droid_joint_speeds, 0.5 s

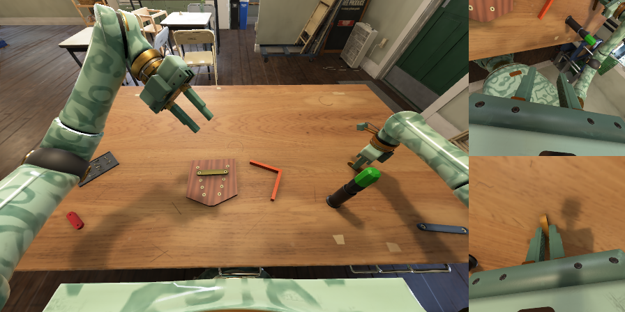R joints 48 57 -39 73 98 -104 4, 504 -495 25, 0 0 -100, 55 -83 0, 9. L joints 70 25 -35 97 157 -132 -61, 442 71 309, -38 -65 -65, 14 -74 66, 36. Torso joints 276. Base. Camera 166 -1 543, 60 -1 -80, -1 -100 0

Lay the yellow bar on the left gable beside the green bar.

[0.08, 0.09, 0.00, 0.14, 0.16, -0.17, 0.12, 0.94, -0.29, -0.28, 0.40, 0.35, -0.57, 0.21, -0.05, 0.67, 0.001, 0.000, 0.000, 0.000]
